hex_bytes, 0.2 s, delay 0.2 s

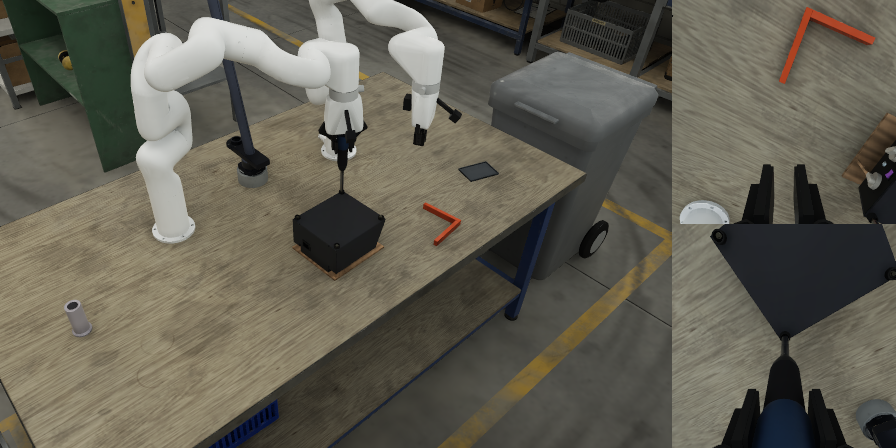R 30 884 1375, 1 100 3, -98 1 -20, 34. L 257 913 1464, 1 100 -2, -34 -1 -94, 14. Camera 1172, 1 65 76, 100 -1 0

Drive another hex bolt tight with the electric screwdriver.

8048007F9800800800FFF800800800800800800D7B
